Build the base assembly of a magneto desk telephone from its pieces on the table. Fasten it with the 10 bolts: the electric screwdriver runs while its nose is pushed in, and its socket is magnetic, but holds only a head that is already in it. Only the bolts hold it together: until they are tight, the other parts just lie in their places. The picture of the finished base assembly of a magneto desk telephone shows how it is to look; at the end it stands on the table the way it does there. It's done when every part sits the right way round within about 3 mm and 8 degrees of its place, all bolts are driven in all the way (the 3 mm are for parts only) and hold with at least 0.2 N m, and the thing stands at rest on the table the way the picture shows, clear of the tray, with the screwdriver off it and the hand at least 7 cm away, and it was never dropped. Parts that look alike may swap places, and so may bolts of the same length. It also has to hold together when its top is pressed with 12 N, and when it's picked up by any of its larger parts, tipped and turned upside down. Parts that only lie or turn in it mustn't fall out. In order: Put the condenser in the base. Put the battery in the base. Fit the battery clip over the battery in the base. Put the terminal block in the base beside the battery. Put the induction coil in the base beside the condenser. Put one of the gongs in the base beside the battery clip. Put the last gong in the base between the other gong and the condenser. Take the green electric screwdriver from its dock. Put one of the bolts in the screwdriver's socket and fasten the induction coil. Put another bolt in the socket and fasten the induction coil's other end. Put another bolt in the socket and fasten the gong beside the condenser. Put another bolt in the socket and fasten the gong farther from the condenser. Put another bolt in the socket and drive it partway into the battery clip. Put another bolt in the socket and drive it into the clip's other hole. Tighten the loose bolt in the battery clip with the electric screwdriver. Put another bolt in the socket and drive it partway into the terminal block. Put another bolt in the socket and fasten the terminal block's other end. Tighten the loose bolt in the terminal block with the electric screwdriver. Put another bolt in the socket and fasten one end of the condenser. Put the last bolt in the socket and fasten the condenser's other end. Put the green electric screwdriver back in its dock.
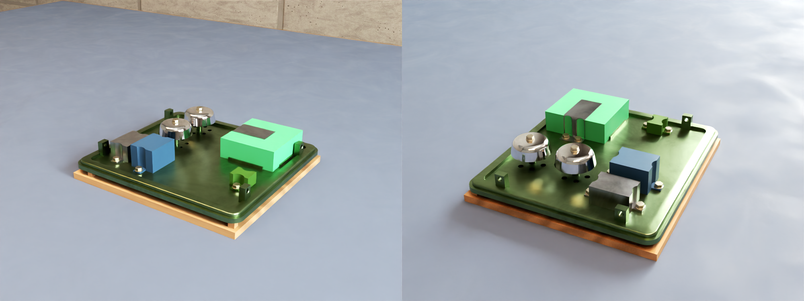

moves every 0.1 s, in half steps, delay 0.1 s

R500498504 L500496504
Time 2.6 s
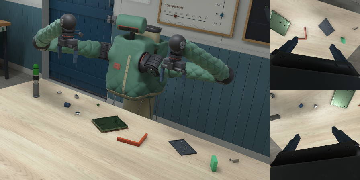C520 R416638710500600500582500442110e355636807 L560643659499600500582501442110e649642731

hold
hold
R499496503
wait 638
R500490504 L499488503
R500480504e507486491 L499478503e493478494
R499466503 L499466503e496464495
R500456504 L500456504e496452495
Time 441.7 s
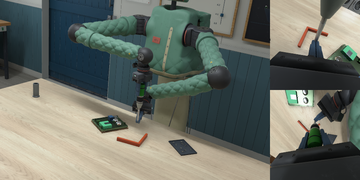C520 R523666673500600499571501570036e424603752 L522707673478549416403500525001e617621646

hold
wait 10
R500494504
R501482504
R502474506
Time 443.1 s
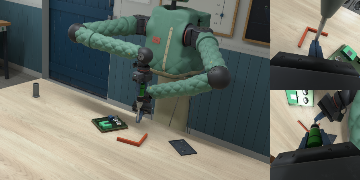C520 R523665673500600499571501570036e424603752 L522707673478549416403500525001e617621646

R502470506
R500476504
R499484503
hold
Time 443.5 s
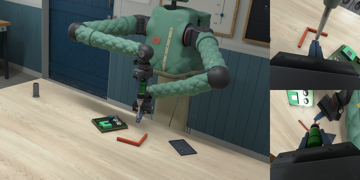C520 R523662673500600499571501571036e424601752 L522707673478549416403500525001e617621646

hold
L499498503
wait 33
R501500502
R500508500
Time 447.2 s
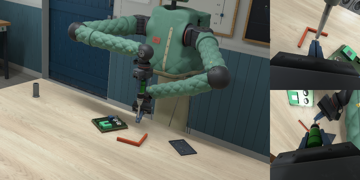C520 R523661673500600499571501571036e424601752 L522707673478549416403500525002e617621646

R500510500
R498508501
R499502503
L501496504
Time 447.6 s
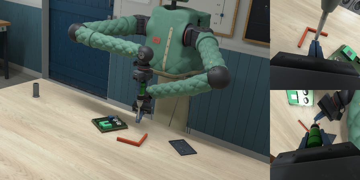C520 R523664672500600499571501571036e425603751 L522707673478549416403500525002e617621646

hold
hold
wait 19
R501498504
R502502506500492500500
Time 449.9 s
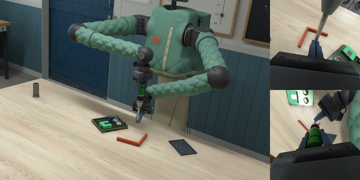C520 R523664672500600499571501571036e425603752 L522707673478549416403500525002e617621646

R501502504500456500500e503504497
R500498504500414500500 Le500498500
R499498503500392500500 L499494503
R497494503500386500500
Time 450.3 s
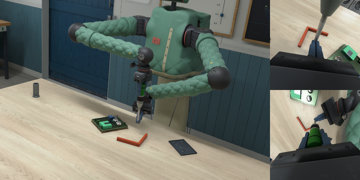C520 R523665673500600499547501588036e425602751 L522708673478549416403500525002e617621646

R500502504500388500500
R499498503500388500500
R499498503498388501500e503504497
R499498503499386498500 Le500500500
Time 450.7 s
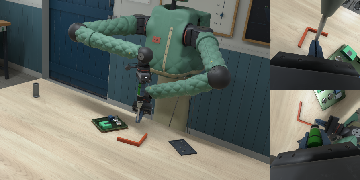C520 R523665673500600500469500595036e425602751 L522707673478549416403500525002e617621646

R499498503499388498500
R499494503500388500500
R499504503500386500500
R498498501500394500500
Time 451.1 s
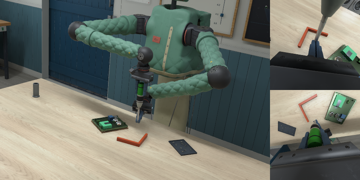C520 R522665673500600500410500544036e425601751 L522707673478549416403500525002e617620646

R498496501499430498500
R499496503498472501500
hold
hold
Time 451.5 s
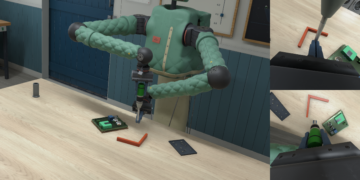C520 R522665672500600501400500494036e425602751 L522707673478549416403500525002e617620646

hold
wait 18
R501498502e503502497
R501498502498528501500
R499496503498572501500e501506497
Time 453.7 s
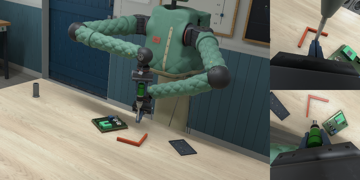C520 R522666673500600501400500494036e425601751 L522707673478549416403500525002e617621646

R499494503498602501500 Le497496499
R500496504498612501500
R500494504498612501500
R500500506500614500500
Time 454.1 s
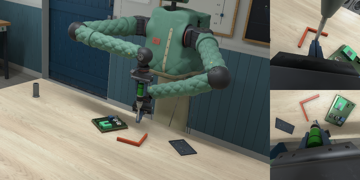C520 R522665673500600500415500553036e425600752 L522707672478549416403500525001e617620646

R500496504500584500500
R499496503500542500500
hold
R500496504
